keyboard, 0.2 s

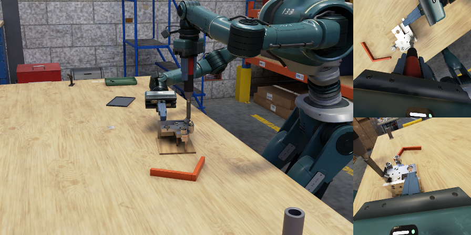R -41 422 1310, 13 37 -92, -99 0 -14, 0. L 43 275 1295, 1 100 -1, 62 0 78, 31. Base. Camera 1267, 0 31 95, 100 -1 0

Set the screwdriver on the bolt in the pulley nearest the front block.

L> d1 s2 x31
